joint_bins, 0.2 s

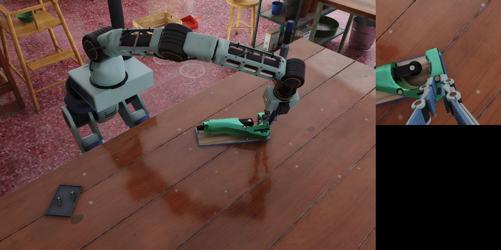R joints -8 67 44 48 -22 82 -110, 565 337 88, -28 20 -94, 55 84 1, 11. Torso joints 279. Base. Camera 1043 -471 880, -56 49 -68, 66 75 0

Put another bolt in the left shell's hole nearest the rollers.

129 128 128 129 128 127 128 0 128 128 128 128
